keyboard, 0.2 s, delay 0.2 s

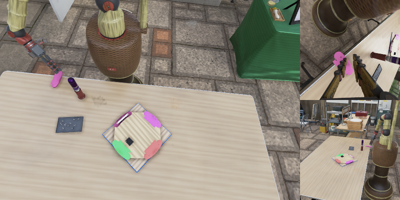R -565 894 651, 49 82 -30, 69 -58 -44, 22. Base. Camera 959, 7 89 45, 100 -8 0

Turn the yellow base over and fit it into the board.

> d1 s6 i1 q5 j5 x1
